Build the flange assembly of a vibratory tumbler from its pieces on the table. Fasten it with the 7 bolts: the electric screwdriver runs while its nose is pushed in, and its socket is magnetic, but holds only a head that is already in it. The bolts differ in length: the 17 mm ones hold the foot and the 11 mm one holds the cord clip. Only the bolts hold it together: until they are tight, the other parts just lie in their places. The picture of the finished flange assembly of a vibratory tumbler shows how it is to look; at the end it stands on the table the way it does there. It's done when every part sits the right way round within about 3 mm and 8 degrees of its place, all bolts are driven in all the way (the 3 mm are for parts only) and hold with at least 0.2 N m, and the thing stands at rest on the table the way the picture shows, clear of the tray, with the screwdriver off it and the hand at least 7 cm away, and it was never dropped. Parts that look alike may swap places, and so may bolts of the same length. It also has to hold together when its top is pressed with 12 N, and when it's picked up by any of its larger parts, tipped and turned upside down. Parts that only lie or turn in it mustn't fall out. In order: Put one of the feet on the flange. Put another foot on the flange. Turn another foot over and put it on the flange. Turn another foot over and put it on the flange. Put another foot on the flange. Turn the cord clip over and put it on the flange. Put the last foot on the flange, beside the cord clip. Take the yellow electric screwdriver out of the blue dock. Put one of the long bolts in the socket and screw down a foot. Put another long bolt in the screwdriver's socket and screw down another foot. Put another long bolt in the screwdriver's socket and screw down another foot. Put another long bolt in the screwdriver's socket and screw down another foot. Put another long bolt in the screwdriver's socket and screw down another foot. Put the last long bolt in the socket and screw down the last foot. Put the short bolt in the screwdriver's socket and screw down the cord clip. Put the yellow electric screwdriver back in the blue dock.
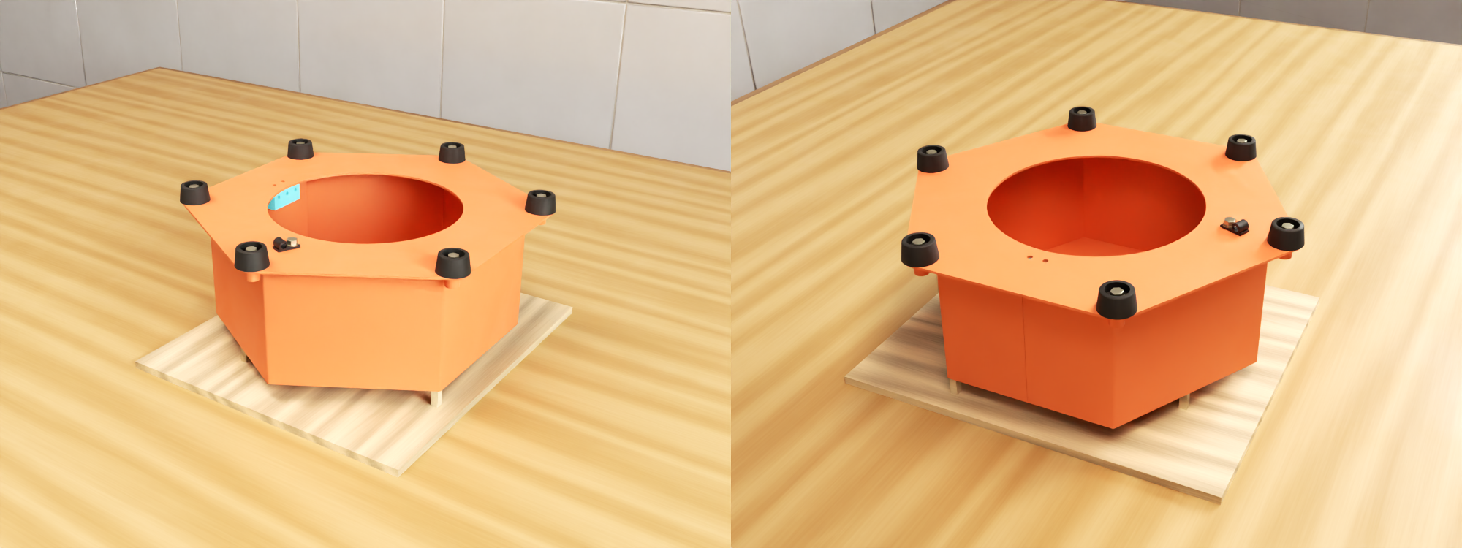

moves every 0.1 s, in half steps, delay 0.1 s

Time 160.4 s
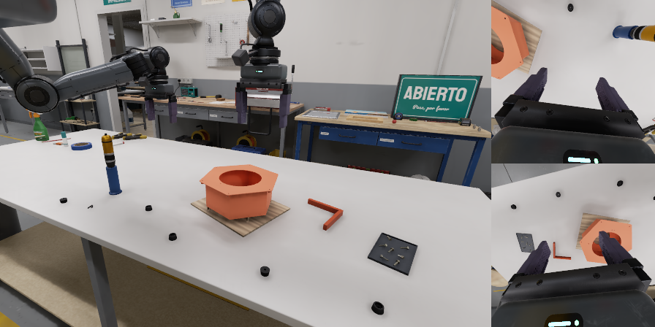C520 R516526403501600501408501539094e515428336 L427544486499600498409500542094e353518443

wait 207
R497506499
R492516498501498502500
R485528495e502526496
R478538495499496503500
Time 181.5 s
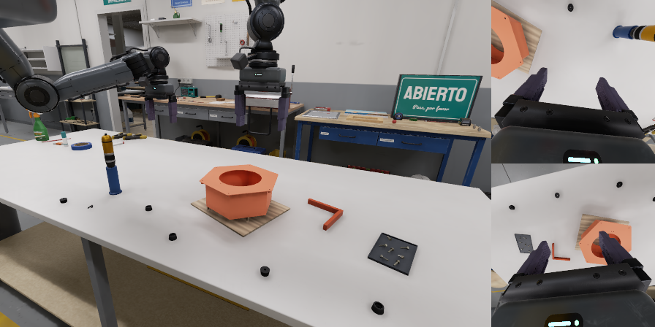C520 R515527402501600501408500539094e515429336 L427544486499600498409500542094e353518443

R467550497500494504500e503550498
R456560497501492506500
R445564503501488506500
R435568505500486507500
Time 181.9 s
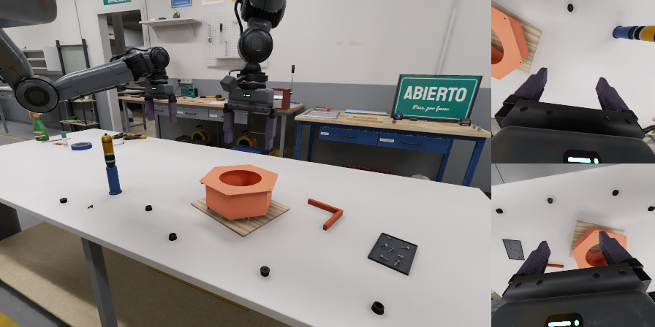C520 R507540402497600501406497534094e516440336 L427544486499600498409500542094e353518443

R424572509500482507500e502578522
R415570515500476504500
R408568522502470503500e500576547
R403562517502468503500e497566553
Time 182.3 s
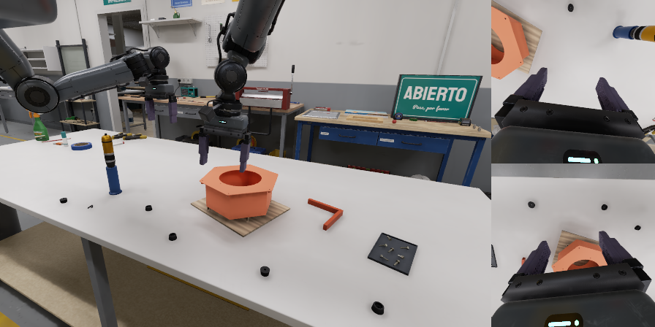C520 R489556404492600500402492518094e516457340 L427544486499600498409500542094e353518443

R410550518503466501500e496560559
R413544516502464499500e495556564
R421536516502464496500e491548566
R430530512502464496500e491540566
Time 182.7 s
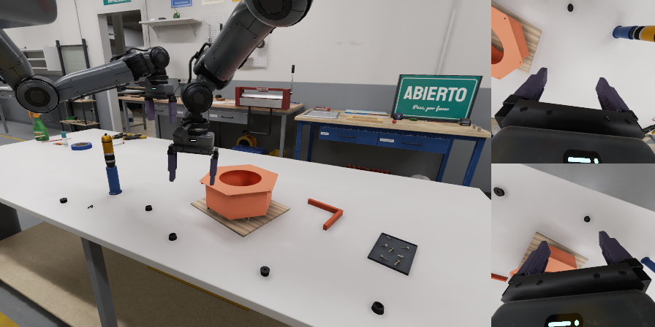C520 R471566408492600499400492495094e515471353 L427544486499600498409500542094e353519443

R442524510503464493500e492532564
R455518507503468493500e491524557
R464514506503472493500e491514550
R474512504503476493500
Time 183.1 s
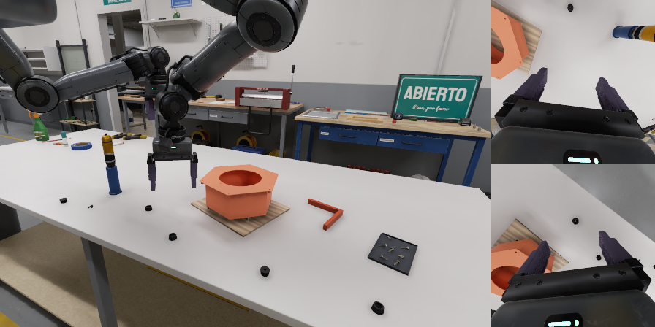C520 R456572411497600500406497466094e513478367 L427544486499600498409500542094e353518443

R483508503501482494500e494506532
R491504501501490497500
R497500502
R499500498500498500500
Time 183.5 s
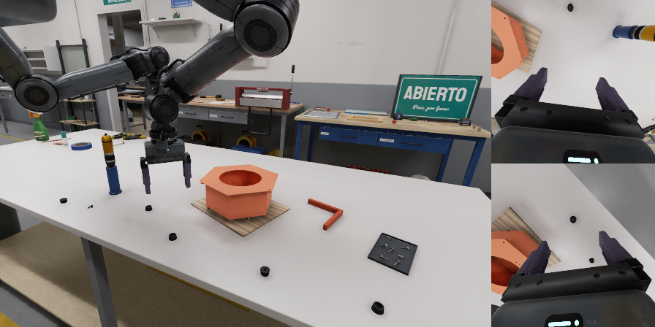C520 R453573412500600501410501456094e512480374 L427544486499600498409500542094e353518443

hold
hold
hold
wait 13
R500506500500500500460
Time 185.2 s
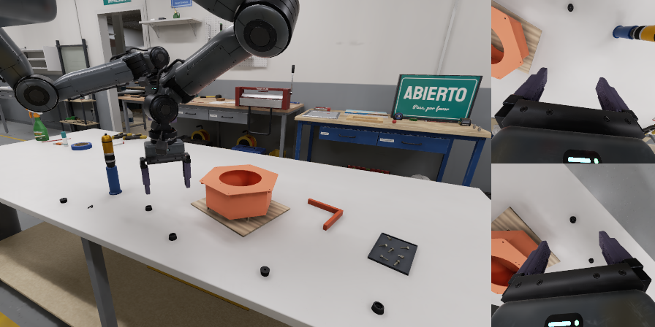C520 R453573412500600501411501455094e512480374 L427544486499600498409500542094e353518443

R500520500500500500460
R500536500500500500460
R501556502
R501570502e487526506
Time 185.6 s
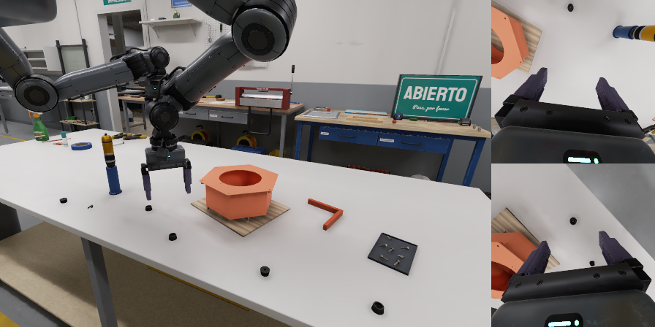C520 R453579412500600501411501455090e511482374 L427544486499600498409500542094e353518443

R498574501500500500460
R500568500500500500470
R499556498
R499544498
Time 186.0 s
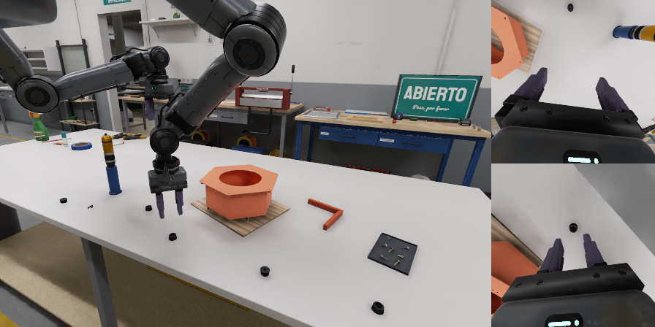C520 R453595412500600501411501455038e507488375 L427544486499600498409500542094e353518443

R500530500
R500518500
hold
hold
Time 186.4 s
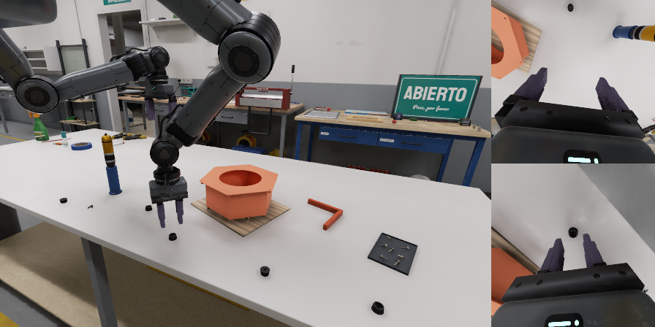C520 R453601412500600501411501455038e505491375 L427544486499600498409500542094e353518443

hold
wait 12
R500510500
R500526500
R500536500
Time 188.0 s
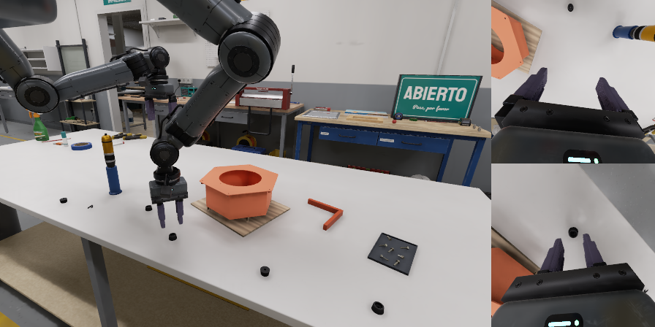C520 R453601412500600501411501455038e505491376 L427544486499600498409500542094e353518443

R499538498e487512510
R499530498
R502520499
R501516497
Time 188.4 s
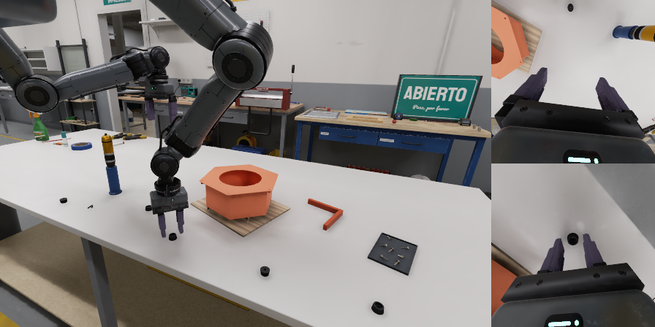C520 R453609412500600501411501455038e502494377 L427544486499600498409500542094e353518443

R500514500
R498510501
hold
hold
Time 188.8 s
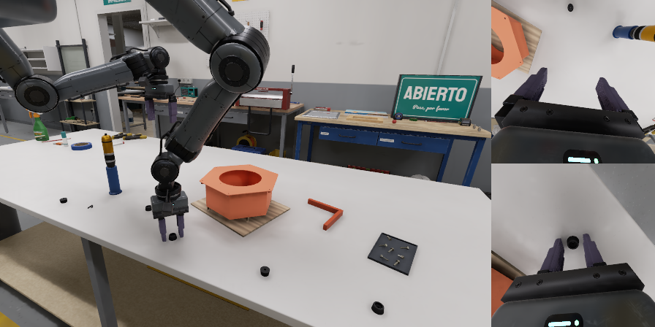C520 R453612412500600501411501455038e501496378 L427544486499600498409500542094e353518443

R502500499500502500476
hold
R500500500500500500500
hold
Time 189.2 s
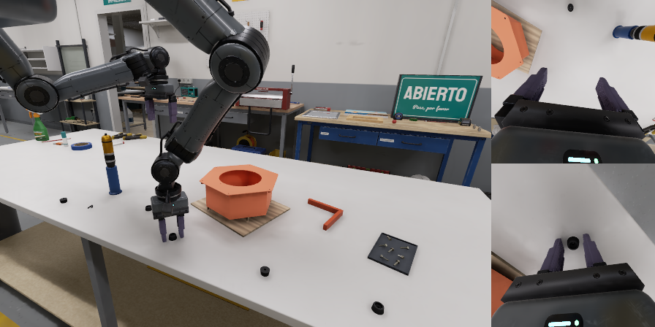C520 R453612412500600501410501455037e501496377 L427544486499600498409500542094e353518443

hold
hold
hold
R500500500500500500490
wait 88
L503498501502500499500
L510492505506504499500
L523484511515508498500
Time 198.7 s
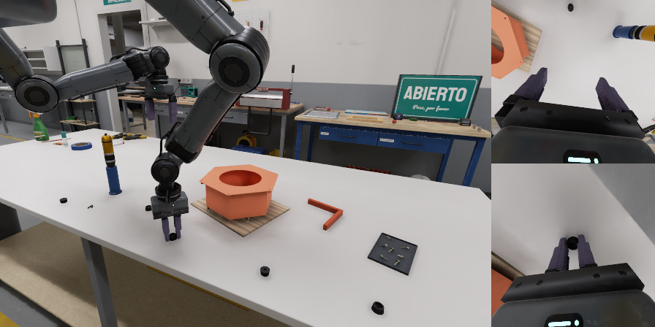C520 R453612412500600501411501455021e501496378 L427544486500600498409500542094e353518443

L541472517526514493500
L560458517535520488500e504490526
L577448514542526484500
L591440503547534481500
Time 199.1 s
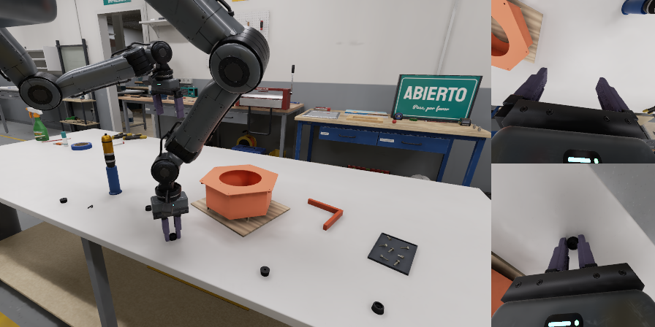C520 R453612412500600501411501455021e501496378 L436538489505598517414496551094e354516448

L599434486548542480500
L603434465548548475500
L599442446545552474500
L584462430540558478500e493460565
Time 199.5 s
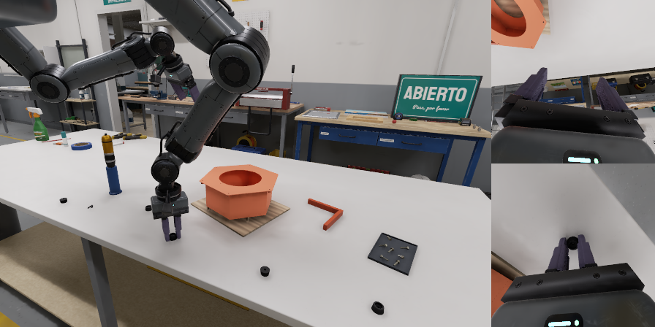C520 R453612412500600501411501455021e501496377 L456525486530584545431486571094e355511459

L564488414533562482500e489450575
L537524395524568493500e485446575
L500564385513568506500e485448563
L461596388504566518500e485448556
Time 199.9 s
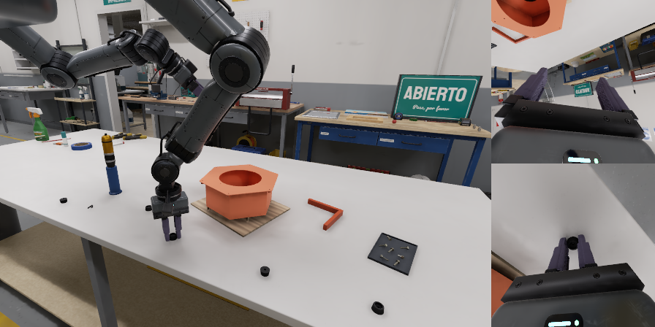C520 R453612412500600501411501455021e501496377 L469522471558567547460473588094e353500474

L424622406498560532500e484448550
L387642438487544543500e485450544
L357646470478524551500e485450540
L341632501475506555500e486456534
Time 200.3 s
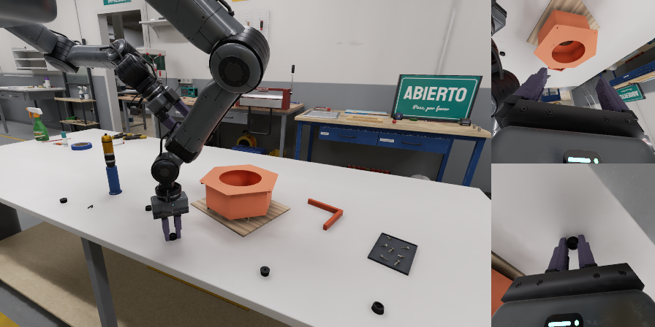C520 R453612412500600501411501455021e501496378 L457544450561576520509468594094e350488486

L339608521476494557500e489458528
L346582531482486555500e492464521
L364556534487484548500e494468518
L386538532492484540500e495474515
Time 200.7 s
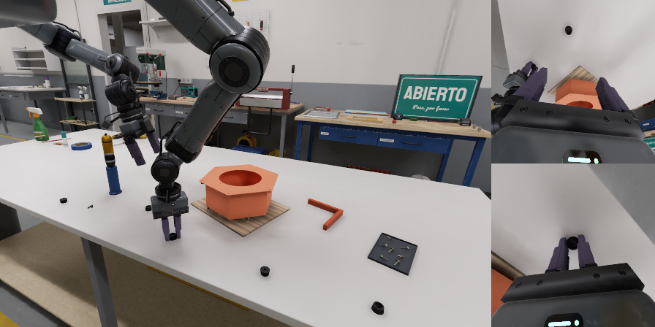C520 R453612412500600501411501455021e501496378 L419571452522598503518493598094e347479492

L412522526496486531500e498482508
L447512514498490520500
L478506506
hold
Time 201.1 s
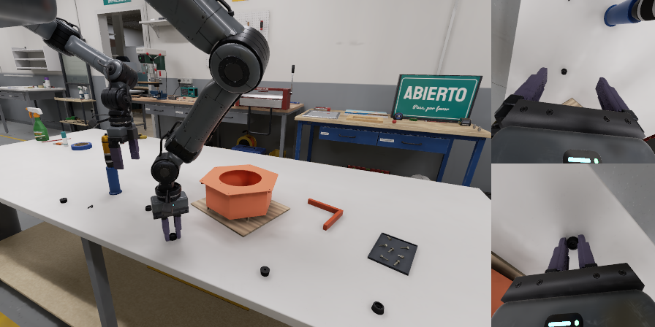C520 R453612412500600501411501455021e501496378 L400576457499600500509500600094e345476494

hold
hold
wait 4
L500500500500500500460
R500486500 L507508496500500500460
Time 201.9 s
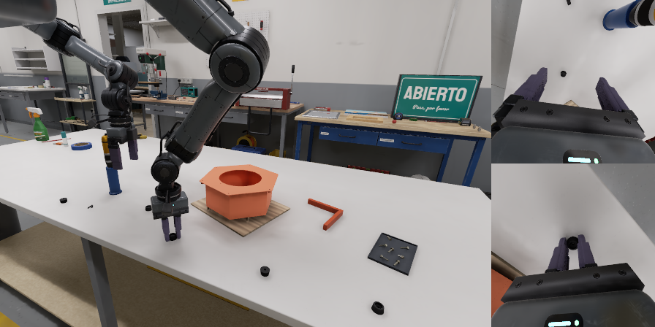C520 R453612412500600501411501455021e501496378 L399577457498600500508500600094e345476494

R499468498 L520522490500500500460
R511446503500492500500 L536542482
R525426510500480500500 L546560476e553532465
R540414515500472500500 L554566474502500499460
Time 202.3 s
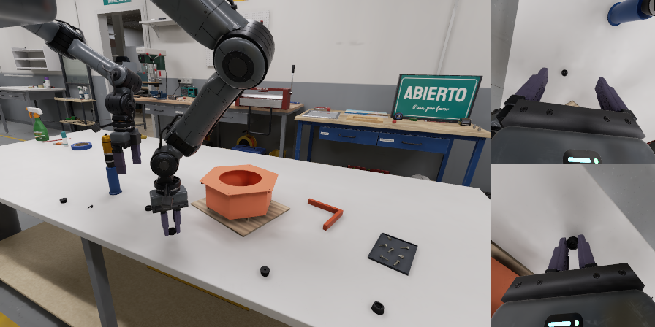C520 R453605412500600501412501453021e504493376 L403582455498600500508501600084e350479491

R549412519500466500500e540436496 L555568475502500499468
R552414520500460500500 L546564479
R553416521497460499500 L534556484
R560428524497454499500 L520542490
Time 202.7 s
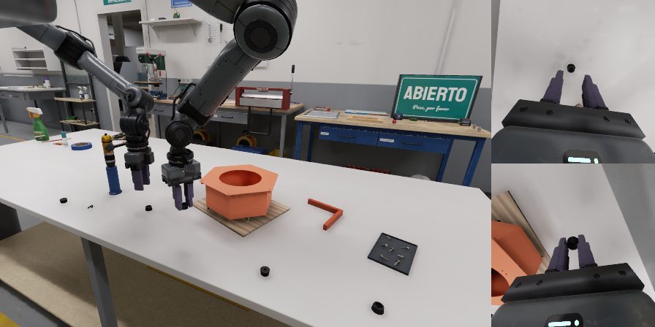C520 R463586416500600502426501432021e512479374 L415597450498600500508500600038e362487481

R570442530500444500500 L507528496
R579462536500440500500 L500516500
R583484536500438500500
R574498532500442500500
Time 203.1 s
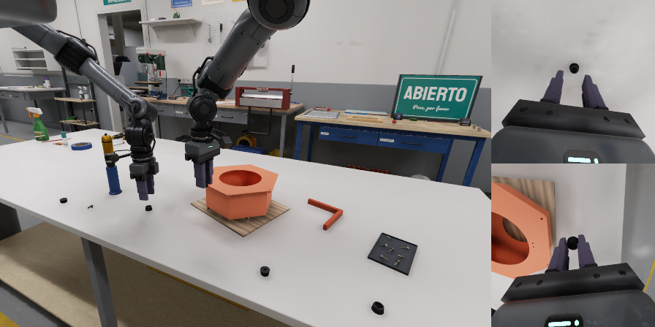C520 R477573423500600501459501409021e517468371 L418604449498600500508500600038e365491476

R561502526500452500500 L500500500
R537508517500470500500
R516516507
R503516501501498497500
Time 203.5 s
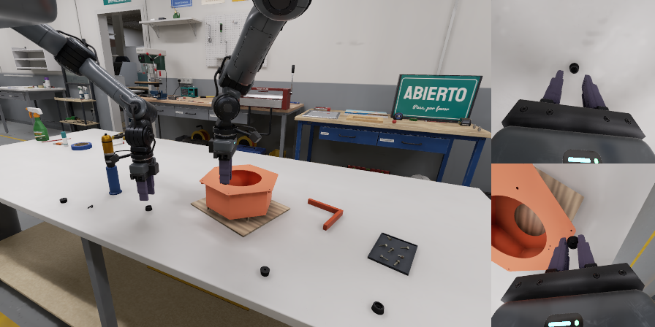C520 R489573428499600501493501400021e518466372 L418604449498600500508500600038e365491476

hold
R500500500500500500500
R500500500
hold
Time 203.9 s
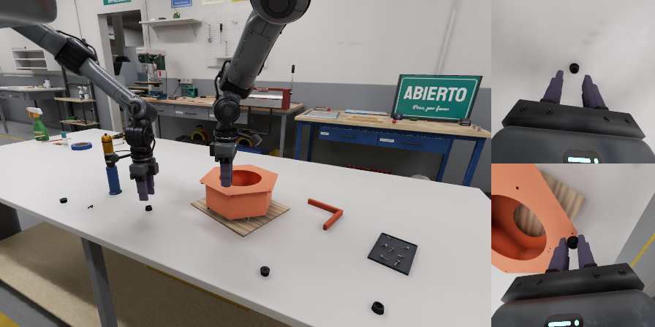C520 R489575428500600501494501400021e517467372 L418604449498600500508500600038e365491476

hold
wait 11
R502504499 L500506500
R504514500e500500507 L500520500
R506524499 L500532500
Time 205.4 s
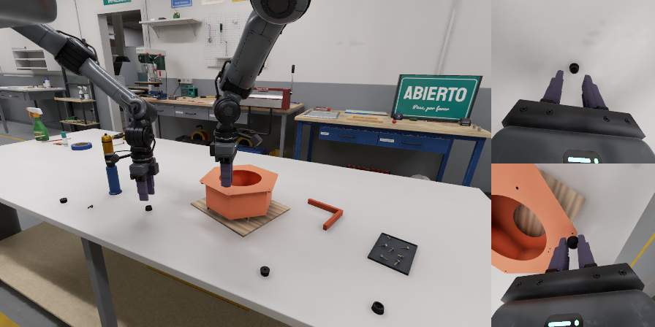C520 R489576428499600501494501400021e517467372 L418604449498600500508500600038e365492475

R506524501 L499538503
R502520499 L499536506
R500512500 L498528504
R500508500 L498518501
